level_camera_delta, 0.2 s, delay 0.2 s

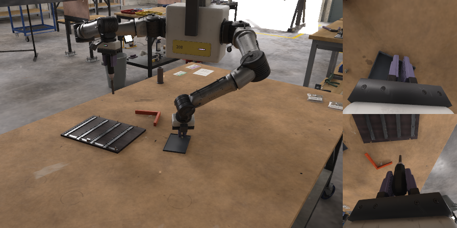R -277 417 1420, 0 100 -1, -94 0 35, 27. L 60 684 1245, -3 93 37, 100 0 8, 10. Base. Camera 705, 1 43 90, 100 -2 0

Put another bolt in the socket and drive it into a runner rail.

R500499500500500500473 L501502497500500500490 B500500500
